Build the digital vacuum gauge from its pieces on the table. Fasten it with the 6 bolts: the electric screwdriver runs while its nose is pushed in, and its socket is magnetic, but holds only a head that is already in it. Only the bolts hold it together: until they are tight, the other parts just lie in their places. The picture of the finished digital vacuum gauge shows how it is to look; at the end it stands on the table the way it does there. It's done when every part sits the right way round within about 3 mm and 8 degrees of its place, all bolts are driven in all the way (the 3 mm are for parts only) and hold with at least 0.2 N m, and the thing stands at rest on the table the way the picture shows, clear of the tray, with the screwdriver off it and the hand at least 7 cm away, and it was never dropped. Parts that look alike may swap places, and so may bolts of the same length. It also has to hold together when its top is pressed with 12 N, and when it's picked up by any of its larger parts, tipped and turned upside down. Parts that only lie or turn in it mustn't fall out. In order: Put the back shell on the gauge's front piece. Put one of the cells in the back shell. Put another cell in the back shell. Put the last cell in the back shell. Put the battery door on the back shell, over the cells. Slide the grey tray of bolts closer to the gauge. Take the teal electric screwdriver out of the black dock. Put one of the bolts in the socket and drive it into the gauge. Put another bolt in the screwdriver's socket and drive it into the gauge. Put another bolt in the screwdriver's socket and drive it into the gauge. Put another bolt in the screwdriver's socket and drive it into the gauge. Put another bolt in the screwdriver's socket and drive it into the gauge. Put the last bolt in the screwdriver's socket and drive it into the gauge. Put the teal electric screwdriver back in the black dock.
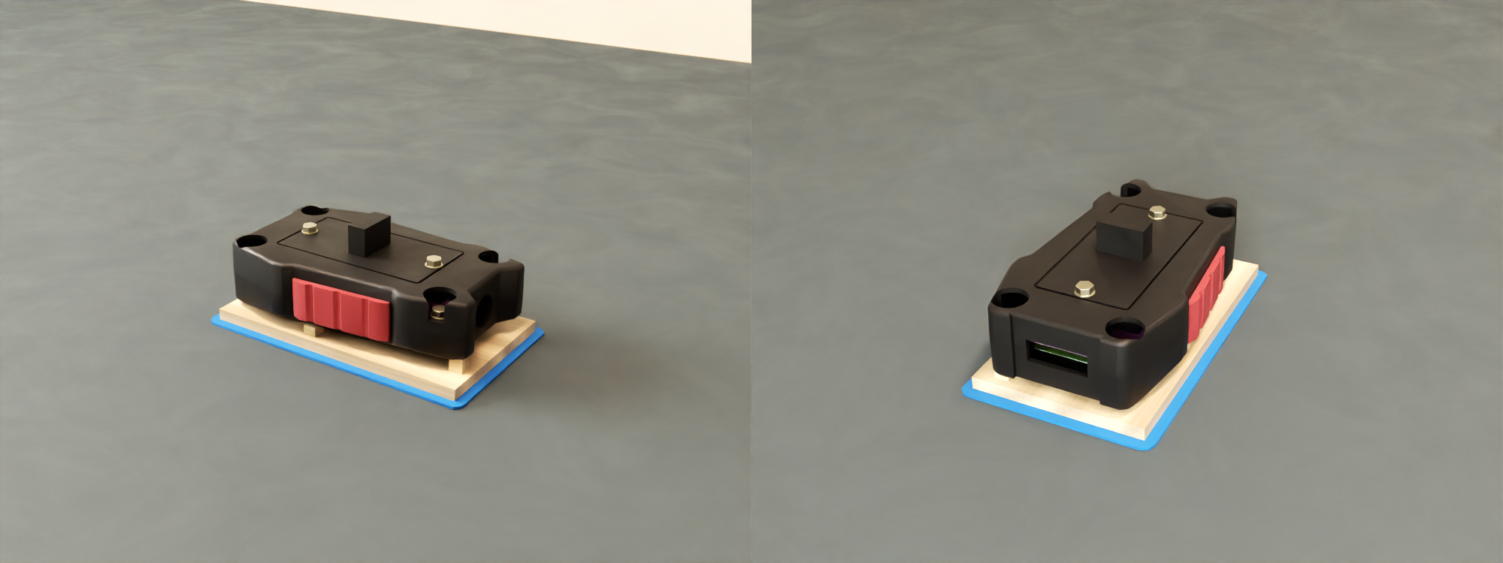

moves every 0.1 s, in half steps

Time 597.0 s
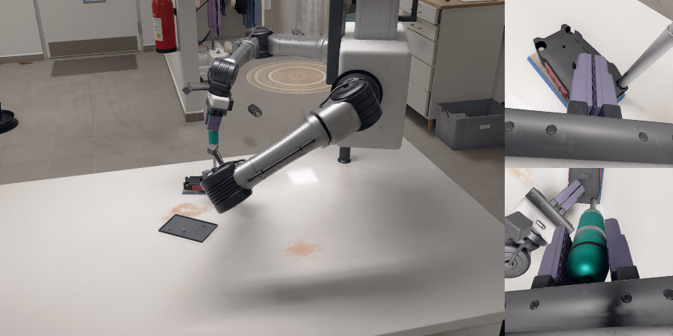C527 R460678670474596494479501598032e500632750 L454719664436532570574500568002e478670557

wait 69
R502500499
R502504499
R502510499
R503512501
R503510501
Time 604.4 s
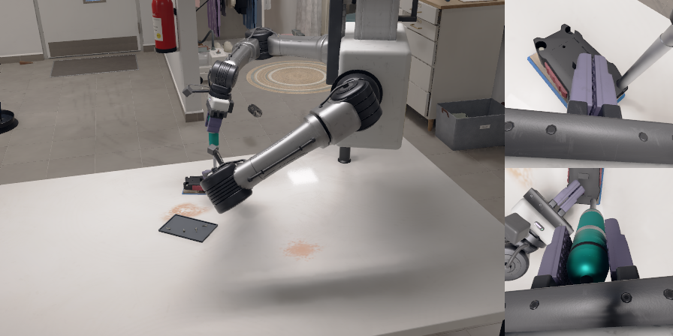C527 R460680670474596494479501598032e500633750 L454719664436532570574500568002e478670557

R500510500
R500512500
hold
hold
R502510499
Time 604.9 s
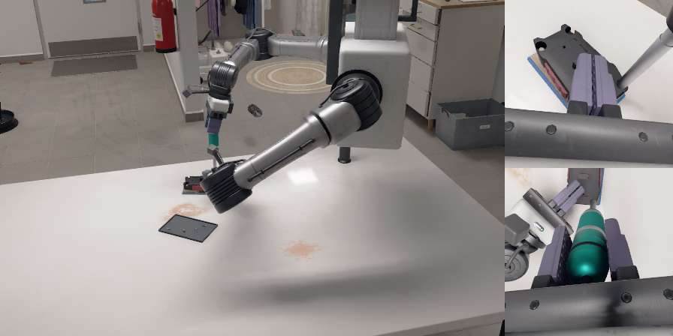C527 R460680670474596494479501598032e500634750 L454719664436532570574500568002e478670557

hold
hold
R503508501
R503510501
hold
